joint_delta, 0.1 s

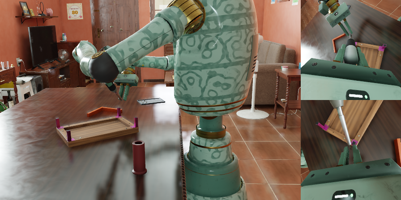R joints 38 27 -46 94 95 -90 156, 446 -60 110, -3 59 -81, 100 3 -2, 14. L joints 54 46 -59 106 115 -70 -70, 442 88 224, 0 -75 -67, -73 45 -51, 32. Torso joints 369. Base. Camera -227 1250 483, 36 -90 -26, -93 -37 -3

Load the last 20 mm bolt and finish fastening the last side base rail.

R510522499512522481496500 L507505492518479505541491 B500500500
